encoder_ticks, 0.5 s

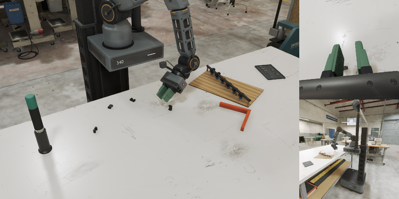R joints -25 53 111 -69 60 -12, 453 19 65, 19 -80 -57, -98 -18 -7, 25. Torso joints 525. Base. Camera 1289 -524 732, -72 41 -57, 50 87 -1
1759,2655,3315,1264,2727,1909,25,525,0,0,2048

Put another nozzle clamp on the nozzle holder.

1700,2751,3232,1193,2851,1881,25,525,0,0,2048
